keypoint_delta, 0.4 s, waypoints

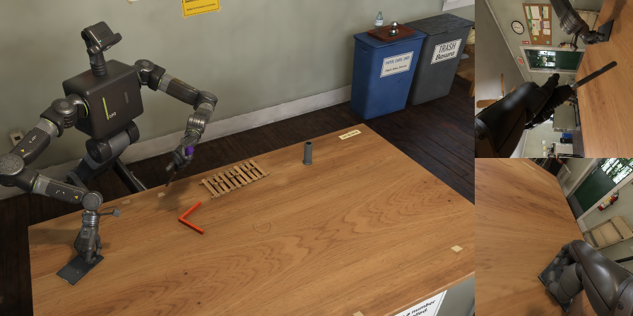R -590 1219 1048, 0 100 1, -23 1 -97, 3, tips 18 33 107, 18 60 108, 7 43 74, -10 40 66, -21 39 60. L -234 977 1244, 30 57 -77, 75 35 56, 0, tips 65 -96 79, 21 -29 73, 5 -27 63, -11 -25 57, -29 -45 74. Base. Camera 2001, -3 59 80, 100 5 0

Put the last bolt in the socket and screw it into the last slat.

R419505443505499490492499507t500500500i500501500m500500500r500500500l500500499 L500499500500501501500501501t500500501i501500495m500499499r500499497l500500500 B500500500
